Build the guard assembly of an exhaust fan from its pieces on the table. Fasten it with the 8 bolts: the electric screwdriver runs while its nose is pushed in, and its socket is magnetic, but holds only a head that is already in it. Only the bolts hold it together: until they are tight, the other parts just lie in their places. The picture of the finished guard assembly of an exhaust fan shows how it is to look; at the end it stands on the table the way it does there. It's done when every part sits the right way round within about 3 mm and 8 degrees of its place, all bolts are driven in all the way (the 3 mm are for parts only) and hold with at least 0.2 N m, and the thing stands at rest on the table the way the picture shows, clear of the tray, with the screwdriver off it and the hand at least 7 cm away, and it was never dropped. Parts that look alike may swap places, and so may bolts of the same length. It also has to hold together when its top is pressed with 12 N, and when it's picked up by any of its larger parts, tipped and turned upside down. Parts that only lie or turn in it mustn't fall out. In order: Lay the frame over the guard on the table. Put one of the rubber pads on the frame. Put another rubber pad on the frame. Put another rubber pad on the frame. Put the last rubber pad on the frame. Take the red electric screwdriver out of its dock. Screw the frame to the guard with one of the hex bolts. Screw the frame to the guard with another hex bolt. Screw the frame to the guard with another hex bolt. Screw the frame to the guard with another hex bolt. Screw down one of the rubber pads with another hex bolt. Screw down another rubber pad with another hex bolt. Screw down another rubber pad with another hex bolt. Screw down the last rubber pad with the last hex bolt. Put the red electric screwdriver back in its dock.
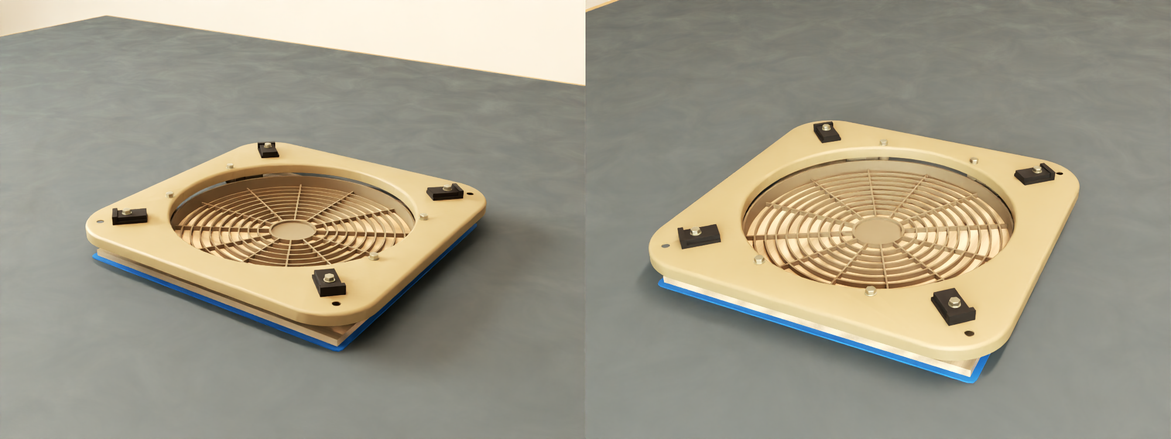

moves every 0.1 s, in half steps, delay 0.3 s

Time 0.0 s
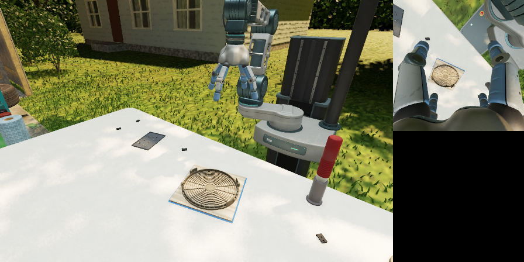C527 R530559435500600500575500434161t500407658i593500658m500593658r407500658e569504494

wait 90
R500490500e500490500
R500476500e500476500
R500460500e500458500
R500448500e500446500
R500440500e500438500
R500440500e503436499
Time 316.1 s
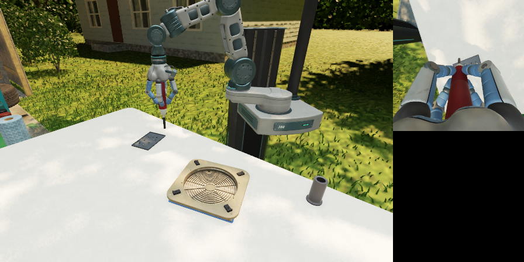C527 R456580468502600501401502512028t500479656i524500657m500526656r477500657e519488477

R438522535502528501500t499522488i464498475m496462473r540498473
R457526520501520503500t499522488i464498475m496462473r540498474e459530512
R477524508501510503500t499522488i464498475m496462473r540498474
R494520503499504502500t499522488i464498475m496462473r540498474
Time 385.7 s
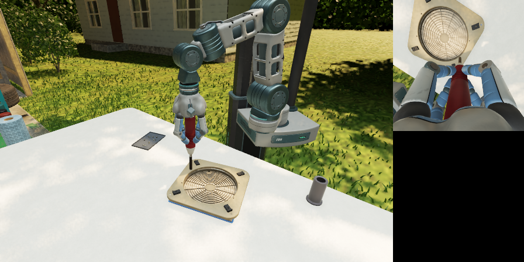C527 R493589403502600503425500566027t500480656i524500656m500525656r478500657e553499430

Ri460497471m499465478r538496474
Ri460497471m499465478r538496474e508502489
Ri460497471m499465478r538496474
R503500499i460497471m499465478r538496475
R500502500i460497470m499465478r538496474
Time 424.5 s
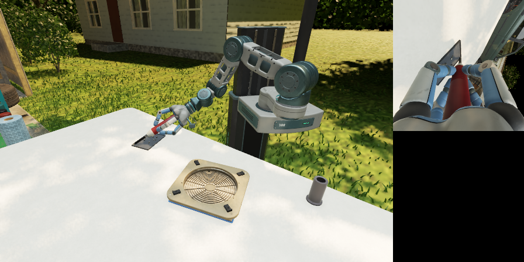C527 R454615470416548473448416512027t500479657i524500656m500525656r477500657e541527475

R499498497412550469500t501520489m505463475
R496496498407552466500t501520489m505463475
R496496498405554465500t501520489m505463475
R496494498407554466500t501520489m505463475
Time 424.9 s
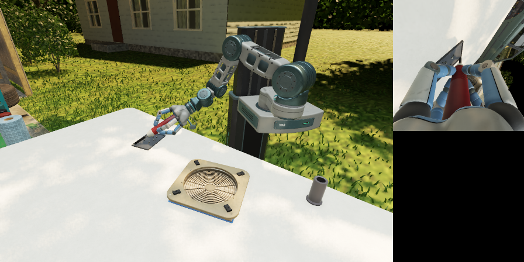C527 R454615470417549473445422529027t500479656i524500656m500525656r477500657e538525476

R499496497407552466500t501520490m505463475
R498496499407552466500t501520490m505463475
R497496501407554466500t501520489m505463475
R496494500407554466500t501520489m505463475
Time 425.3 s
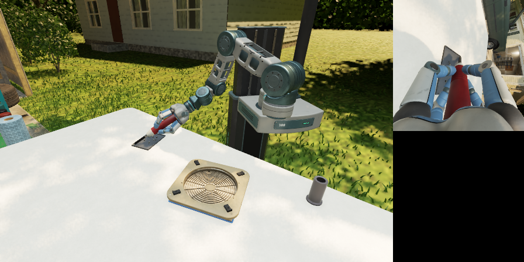C527 R453614469419550471455475586027t500479656i524500656m500525656r477500657e533521479

R496496500407552466500t501520489m505463475
R497496501418546470500t501520490m505463475
R498498499452528484500t501520490m505463475
Rt501520490m505463475
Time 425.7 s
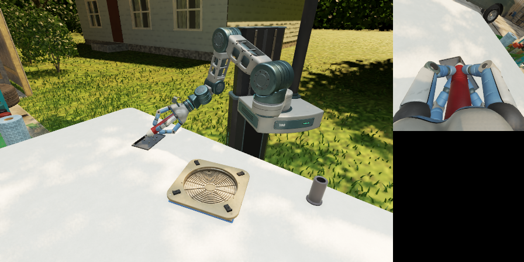C527 R453613469419551469487536592027t500479656i524500656m500525656r477500657e529520483

Rt501520490m505463475
Rt501520489m505463475
Rt501520489m505463475e487496516
Rt501520489m505463475
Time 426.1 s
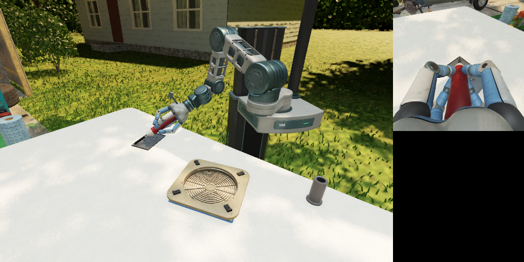C527 R453613469419550468507562578027t500479656i524500656m500525656r477500657e527519487

Rt501520489m505463475r538500474
Rt501520489m505463475
Rt501520490m505463475
Rt501520490m505463475
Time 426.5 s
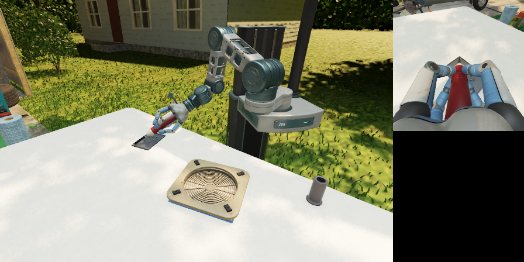C527 R453613469419550468507562578027t500479656i524500656m500525656r477500657e525519489

Rt501520489m505463475
Rt501520489m505463475
Rt501520489m505463475
Rt501520489m505463475
R504492502501500498500t501520489m505463475
